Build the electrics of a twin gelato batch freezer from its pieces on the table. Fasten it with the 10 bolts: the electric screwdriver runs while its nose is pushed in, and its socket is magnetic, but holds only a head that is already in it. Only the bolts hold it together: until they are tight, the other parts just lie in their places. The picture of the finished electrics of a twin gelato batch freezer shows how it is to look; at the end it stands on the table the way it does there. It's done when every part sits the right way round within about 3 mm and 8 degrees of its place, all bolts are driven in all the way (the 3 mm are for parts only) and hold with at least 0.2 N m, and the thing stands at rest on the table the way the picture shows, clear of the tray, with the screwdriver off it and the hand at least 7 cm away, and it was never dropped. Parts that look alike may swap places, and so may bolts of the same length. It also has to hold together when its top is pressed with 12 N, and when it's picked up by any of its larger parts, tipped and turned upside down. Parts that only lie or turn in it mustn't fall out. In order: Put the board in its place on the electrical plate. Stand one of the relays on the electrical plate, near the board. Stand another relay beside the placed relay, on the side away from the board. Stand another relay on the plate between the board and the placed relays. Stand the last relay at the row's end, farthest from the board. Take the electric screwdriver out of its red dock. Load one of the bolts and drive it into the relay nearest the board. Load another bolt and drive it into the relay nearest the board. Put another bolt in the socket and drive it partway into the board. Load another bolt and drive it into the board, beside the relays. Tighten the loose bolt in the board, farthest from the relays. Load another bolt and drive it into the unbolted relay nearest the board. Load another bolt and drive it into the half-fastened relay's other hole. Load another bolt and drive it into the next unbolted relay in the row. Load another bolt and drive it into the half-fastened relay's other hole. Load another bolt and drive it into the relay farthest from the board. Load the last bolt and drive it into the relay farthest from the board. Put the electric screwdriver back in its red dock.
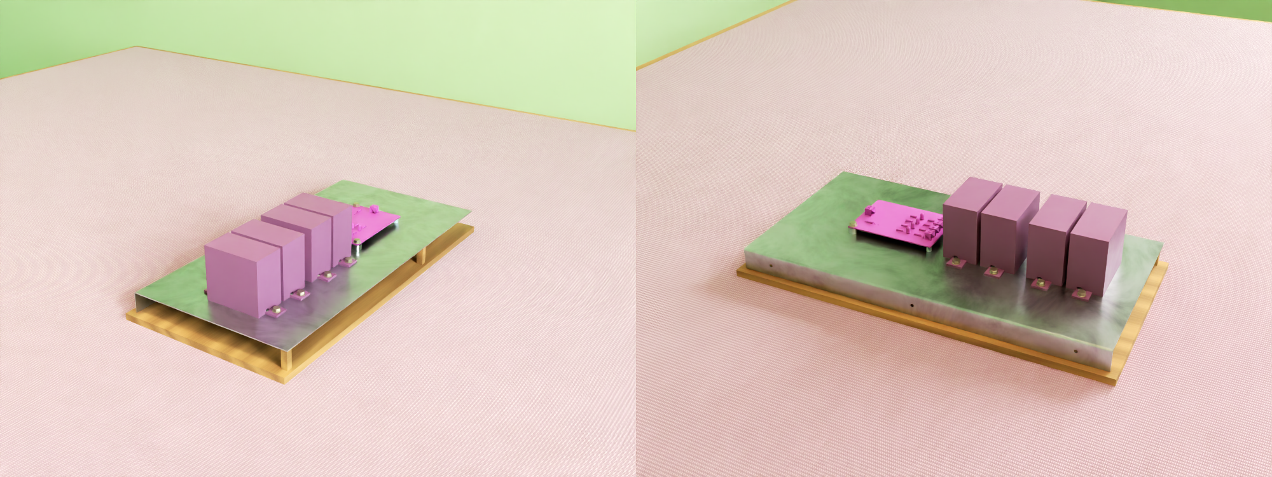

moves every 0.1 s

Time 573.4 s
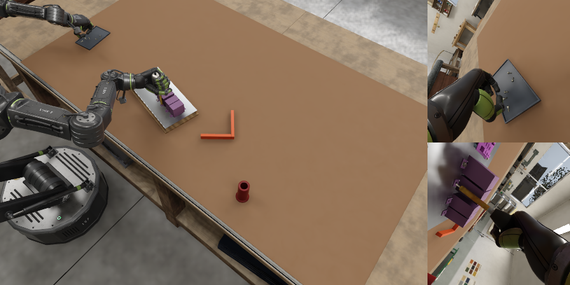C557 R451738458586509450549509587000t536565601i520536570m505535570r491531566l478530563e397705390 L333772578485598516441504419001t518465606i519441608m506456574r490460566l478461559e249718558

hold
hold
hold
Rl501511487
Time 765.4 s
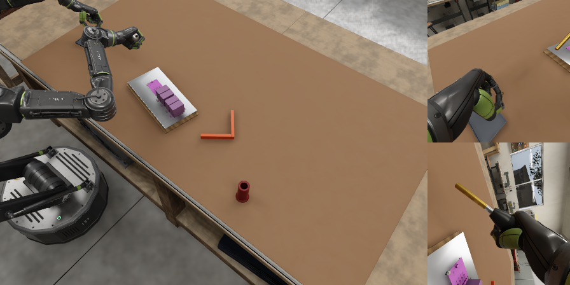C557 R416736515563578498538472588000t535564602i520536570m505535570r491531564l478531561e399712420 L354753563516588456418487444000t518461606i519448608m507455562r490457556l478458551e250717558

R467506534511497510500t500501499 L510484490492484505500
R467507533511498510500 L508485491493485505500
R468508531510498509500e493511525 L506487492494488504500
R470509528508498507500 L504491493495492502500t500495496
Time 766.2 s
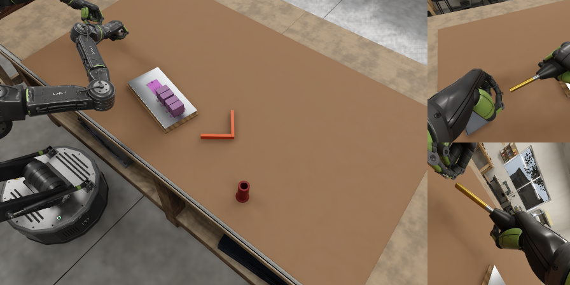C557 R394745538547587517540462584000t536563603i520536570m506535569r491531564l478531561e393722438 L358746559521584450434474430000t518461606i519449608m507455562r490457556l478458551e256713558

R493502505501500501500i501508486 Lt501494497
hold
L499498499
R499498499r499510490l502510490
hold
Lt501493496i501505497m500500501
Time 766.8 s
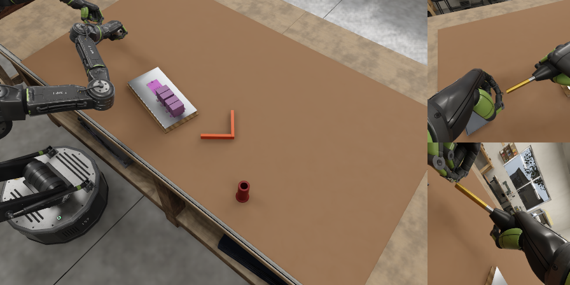C557 R393746539547587517540462583000t536563603i520536570m505535570r491531564l479531561e392723440 L358746559521584450434474430000t518461606i519448608m507455562r490457556l478458551e256713558

Lt502488493i502510494r500500501l500500501
Rm500508488 Lt502485490i502513491
Ri500508486 Li503513491r500500499l501500500
Rl501509489 Lt502484490i503514491r500500499l500500499
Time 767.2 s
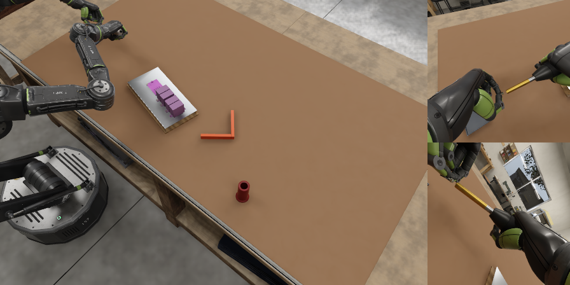C557 R393746539547587517540462583000t536563603i520536570m505535570r491531564l479531561e392723440 L358746559521584450434474430000t518461606i519449608m507455563r490457556l478458552e256713558

hold
hold
Rt498503499 Li503514490m500500499
hold
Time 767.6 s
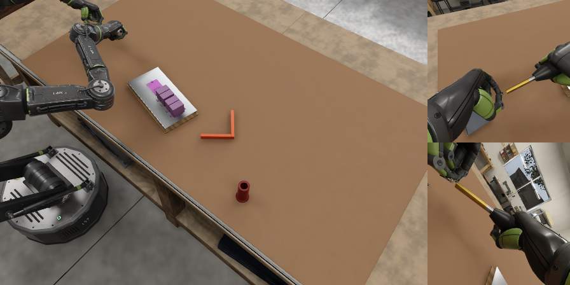C557 R393746539547587517540462583000t535563603i519536570m505535570r491531564l478531561e392723440 L358746559521584450434474430000t517460606i519448608m507455563r490457556l478458551e256713558

Rt498504498i501507486l501510490
hold
Rt498505497r498510491
Rt499504498 Lt503484489
Rt499502499
hold
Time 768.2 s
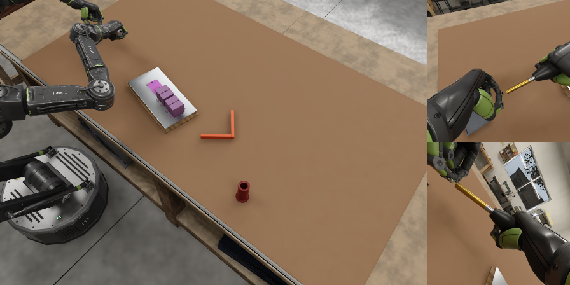C557 R393746539547587517540462583000t535563603i520536570m505535570r491531564l478531561e392723440 L358746559521584450434474430000t517460606i519449608m507455562r490457556l478458551e256713558

hold
Rt499503498 Li503513491
Ri502507486r499510491
Rt499504498l500509490
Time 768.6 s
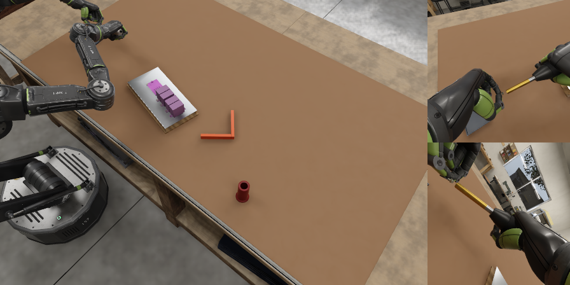C557 R393746539547587517540462583000t535563603i520536570m505535570r491531564l478531561e392723440 L358746559521584450434474430000t517460606i519449608m507455562r490457556l478458551e256713558

Rt499503498
Rt499502499
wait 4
R498498500l501509490
R497499501i501508486
R497499501r499510491
R497500502 Lt503484488
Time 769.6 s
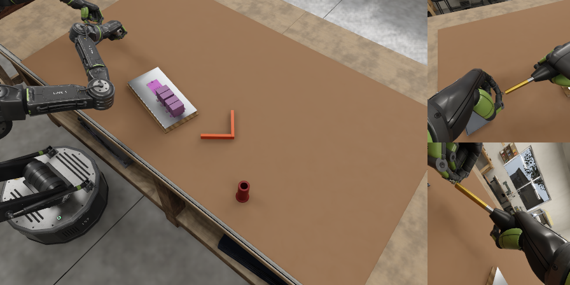C557 R392746539547587517540462583000t535563603i520536570m505535570r491531564l478531561e392723441 L358746559521584450434474430000t517460606i519449608m507455562r490457556l478458551e256713558

R497500502500500500500
R496500502
R496499501
R496499501
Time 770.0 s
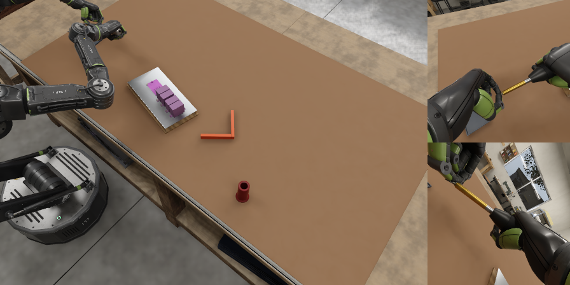C557 R391747541547587517540462583000t535563603i520536570m505535570r491531564l478531561e391723442 L358746559521584450434474430000t517460606i519449608m507455562r490457556l478458551e256713558

R497500501l502509489
R496500502 Li503513492
R495500502
R495500502 L501498498500500500500
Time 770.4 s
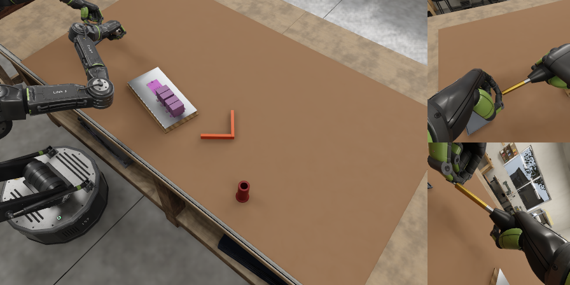C557 R390747541547587517540462583000t535563603i520536570m505535570r491531564l478531561e390724443 L358746560521584450434474429000t517460606i519449608m507455562r490457556l478458551e256713558

R495500502
R494500502r500510491
R494500503 L501498496
R494500503
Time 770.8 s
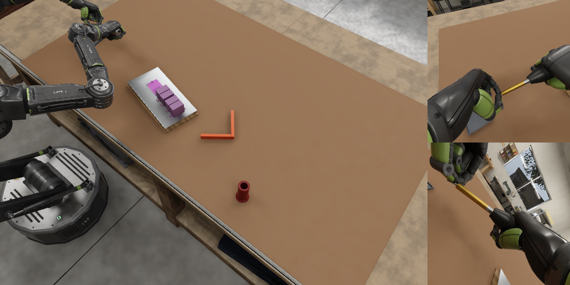C557 R390748542546587517540462583000t535563603i520536570m505535570r491531564l478531561e390724443 L358747560521584450434474429000t516460606i519449608m507455562r490457556l478458551e256713558

Re498497505
R495499501 Lt504483488
Rr499510491l501510490
hold
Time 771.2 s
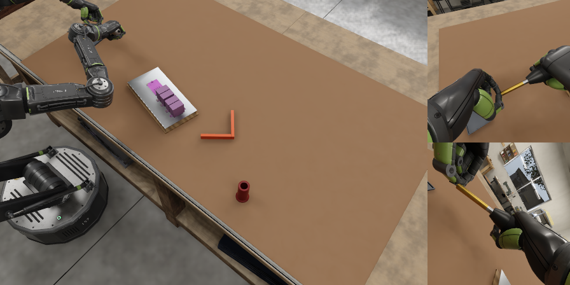C557 R389748542546587518540462583000t535563603i520536570m505535570r491531564l478531561e390724444 L358747560521584450434474429000t517460607i519449608m507455562r490457556l478458551e256712558

L502497496
hold
Ri501508486
hold
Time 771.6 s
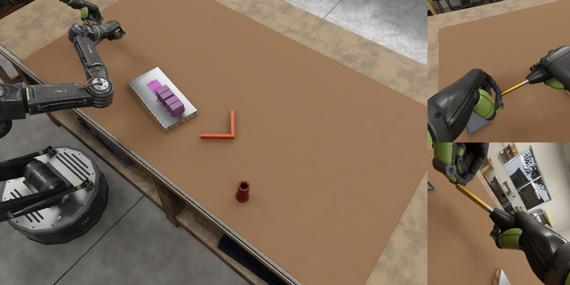C557 R389749542546587518540462583000t535563603i520536570m505535570r491531564l478531561e390724444 L358747560521584450434474429000t517460606i519448609m507455562r490457556l478458551e256712558

Rr498510491 Lt503484488
Lt503487491i502510494
R496498500 Lt502490493i501507496
R497497500 Lt502492494i501505497
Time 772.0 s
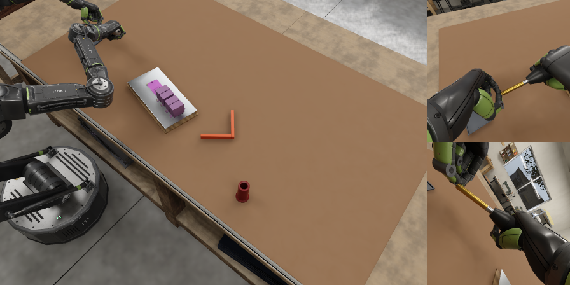C557 R390748542546587518540462583000t535563603i520536570m505535570r491531564l478531561e390724444 L358747560521584450434474429000t517460606i519449609m507455562r490457556l478458551e256712558

R499497499 Lt502493495i501504498
R500497498 Lt502494496i501503498
R500496497 Lt501495497m500500501
R501496496t499503498 Lt501496497l501500501
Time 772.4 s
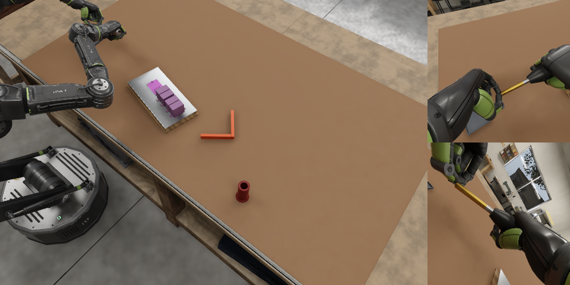C557 R390748542546587518540462583000t535563603i520536570m505535570r491531564l478531561e390724443 L358746560521584450434474429000t518460606i519448608m507455562r490457556l478458551e256712558

R503496496 Lm500500502r500500501
R504496495t499502499r499510490 Li500502499m500501502r500501502l501501502
R505495495 Lt500497498m500501502
R504495495t499503499 Lm500501502r500501502
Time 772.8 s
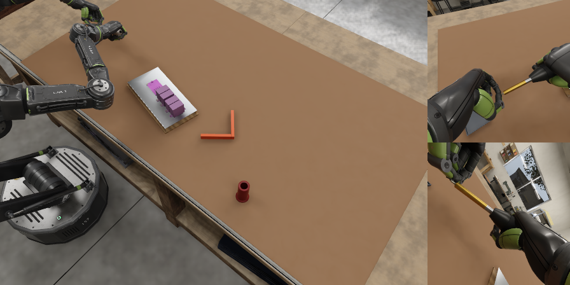C557 R392747540547587517540462583000t535563603i520536570m505535570r491531564l478531561e391723441 L358746559521584450434474429000t518459605i519448608m507456565r490458558l478459552e256712558

R503496497 Lt500499500i501503498l500500501
R502497498 Lm500500502r500500501
Rt498504498 Lr500500501
Rt498505497 Li500502499l501500501
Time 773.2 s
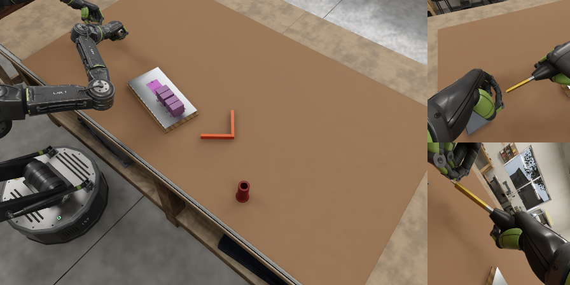C557 R393747539547587517540462583000t535563603i520536570m505535570r491531564l478531561e392723440 L358746559521584450434474429000t518459605i520449608m507456567r490458559l478459554e256712558

hold
Rt499503498m499508489
Rt499502499
hold
Lm500500501
hold
Rm500508488
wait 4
Rr500511491
hold
hold
hold
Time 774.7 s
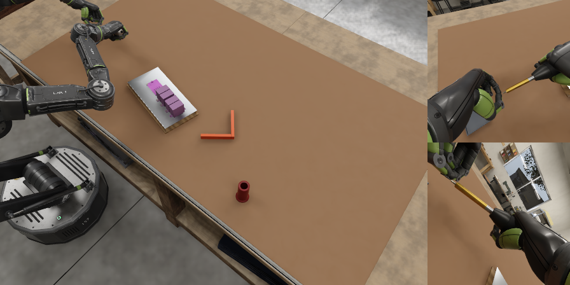C557 R393747539547587517540462583000t535563603i520536570m505535570r492531565l478531561e392723440 L358746559521584450434474429000t518459606i520449608m507456568r490458560l479459554e256712558

Rl501509489
Rr498510490
hold
hold
hold
hold
hold
Rm500508488
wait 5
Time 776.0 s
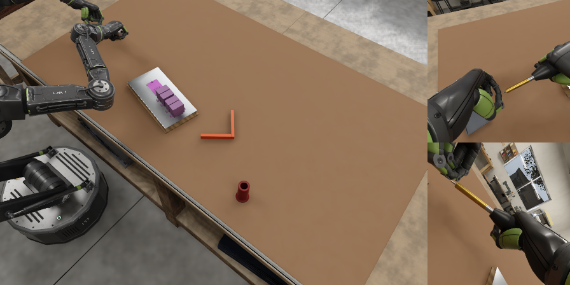C557 R393747539547587517540462583000t535563603i520536570m506535570r491531564l478531561e392723440 L358746559521584450434474429000t518459606i520449608m507456568r490458560l479459554e256712558

hold
Rl501509490
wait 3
Lt500498499i500503498r500500501
R500497498 L499501501502500501500t500494497i501506496
R503495495499500500500 L497503504505501501500t501492496i502508495m500500499r500500499
R509493488498500499500 L495506508509502502500t501495497i501505496m499500500r500501500l500500501
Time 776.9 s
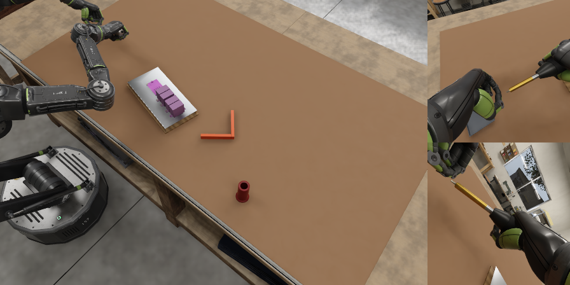C557 R395746538547587516540462584000t535563603i520536570m506535570r491531564l478531561e392722439 L358748561519587454434477429000t518459605i519449608m507456568r490458560l479459555e256712558

R514492480497501497500 L494510511513503504500t500501499i500498498m500500502r500501503l500500502
R519490471495502495500e509489479 L493514513515504505500t500505501i499493500m500500502r500501505l500500503
R524489465493502493500 L492516515517504506500i499493501m500500502r500500505
R526488462491502492500 L491516516518504506500m500500502r500500502l500500502
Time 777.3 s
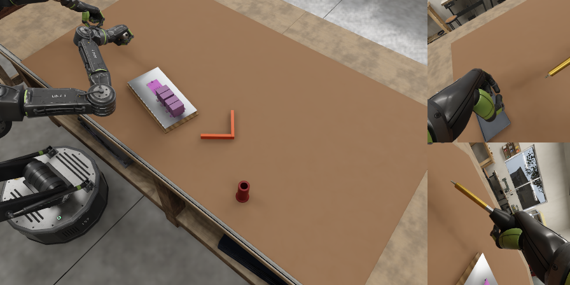C557 R404742525556583508538466586000t535563603i520536570m506535570r491531564l478531561e396718430 L354755568509596475431488429000t518463606i518443608m507456570r490460565l479459558e256711558

R524489460490503491500r499511491 L491516516518505506500m500500502r500500501l500501502
R524488459491503491500 L491516516517505507500t500501500m500500502e501497500
R525488459491503491500e506486469 L490517515517505507500m500500502l500501501
R526487460490503491500 L491516514517504507500m500500502
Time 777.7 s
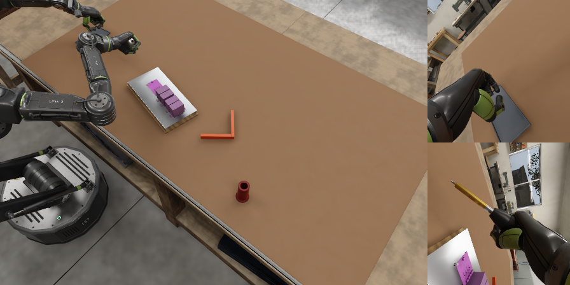C557 R416738507567574495537473589000t535563603i520536570m506535570r491531564l478531561e399714417 L350763576498600500426498432000t517464606i518442608m507456573r490460566l479461559e256711558

R526487461490503490500 L490517514516504507500
R526486462490503490500 L492517513513504506500
R525487462489503490500 L494518509510503504500
R525487461489503490500 L497514505506501502500
